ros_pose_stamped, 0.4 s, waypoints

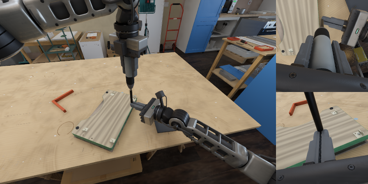R 454 49 110, 49 85 -22, 87 -50 0, 1. L 460 59 284, 0 -1 -100, -52 -85 0, 32. Base. Head 4 42. Camera 124 6 489, 74 5 -67, 7 -100 0
right_pose: {position: {x: 0.4539, y: 0.0491, z: 0.1099}, orientation: {x: -0.676, y: -0.392, z: -0.540, w: 0.312}}
right_gripper: {position: 0.0013}
left_pose: {position: {x: 0.4602, y: 0.0590, z: 0.2843}, orientation: {x: 0.963, y: -0.270, z: 0.002, w: 0.003}}
left_gripper: {position: 0.0319}
base: {forward: 0.0000, left: 0.0000, turn_left: 0.000}
head: {pan: 0.069, tilt: 0.732}

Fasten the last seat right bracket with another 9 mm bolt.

right_pose: {position: {x: 0.4538, y: 0.0491, z: 0.1108}, orientation: {x: -0.676, y: -0.392, z: -0.541, w: 0.312}}
right_gripper: {position: 0.0000}
left_pose: {position: {x: 0.4602, y: 0.0591, z: 0.2843}, orientation: {x: 0.971, y: -0.239, z: 0.002, w: 0.003}}
left_gripper: {position: 0.0000}
base: {forward: 0.0000, left: 0.0001, turn_left: 0.000}
head: {pan: 0.067, tilt: 0.733}
